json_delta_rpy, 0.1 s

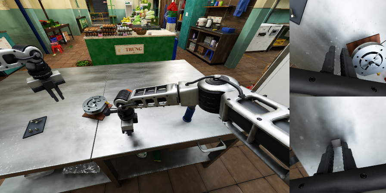R 414 77 12, 0 0 -100, 99 15 0, 17. L 510 419 148, 0 0 -100, 69 -72 0, 13. Base. Head 0 40. Camera 125 0 480, 77 0 -64, 0 -100 0

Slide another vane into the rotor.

{"right": {"position": {"x": 0.0, "y": 0.0, "z": 1.0}, "grip": 0.11}, "left": {"position": {"x": 0.2, "y": -1.3, "z": -0.1}, "rotation": {"roll": 0.0, "pitch": 0.0, "yaw": 0.5}}}
